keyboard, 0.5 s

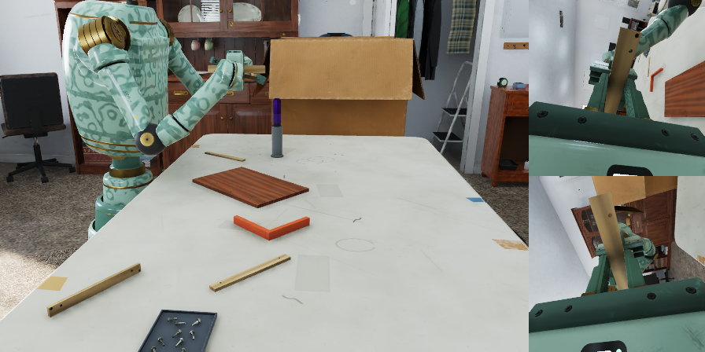R -78 128 1562, 11 1 99, -1 100 -1, 23. L -118 128 1588, -13 -1 -99, -1 100 -1, 26. Base. Camera 458, 0 30 95, 100 1 0

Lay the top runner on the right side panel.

R> x23 L> d1 w12 z16
